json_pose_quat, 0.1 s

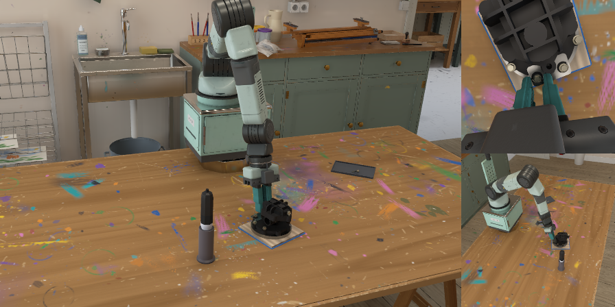R 421 -36 42, 26 2 -97, 14 -99 2, 17. Camera 1626 -619 775, -86 34 -39, 35 94 4
{"arm": {"position": [0.421, -0.036, 0.042], "rotation": [0.001, 0.989, 0.070, 0.131], "gripper": 0.017}}

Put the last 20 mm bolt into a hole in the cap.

{"arm": {"position": [0.417, -0.036, 0.047], "rotation": [0.000, 0.989, 0.072, 0.131], "gripper": 0.026}}
